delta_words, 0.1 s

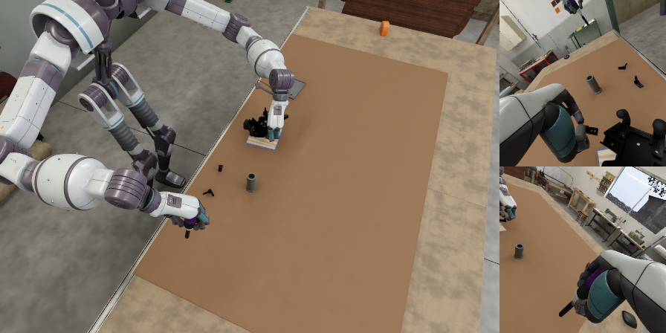R -187 941 486, 1 100 0, 100 -1 1, 25, tips 22 37 152, 33 82 154, 9 83 153. L 96 1157 1016, -2 100 -1, 5 1 100, 0, tips 25 -48 133, 27 -71 135, 9 -56 79. Base. Camera 2033, 0 80 59, 100 0 0

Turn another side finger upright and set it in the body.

R up 1 away 1 tipaway 0 close 15t501522493i498490497m499487495 L left 1 down 1 away 6 tipnear 1 ccw 2 tipleft 1t501497499i501503499m500499500 B500500500
